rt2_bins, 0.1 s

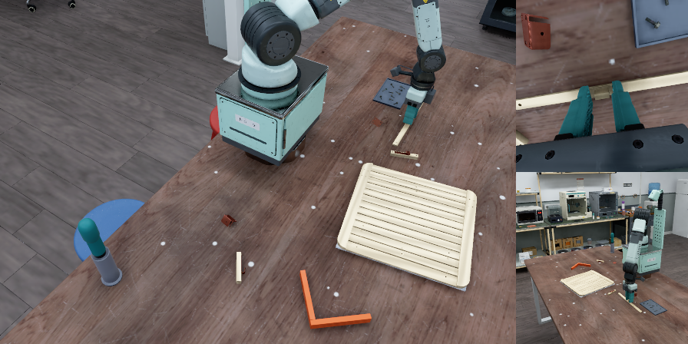R 319 319 23, 0 0 -100, 0 100 0, 28. Camera 485 -837 903, -37 57 -73, 84 54 0

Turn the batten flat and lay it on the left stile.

0 129 128 127 127 130 128 180
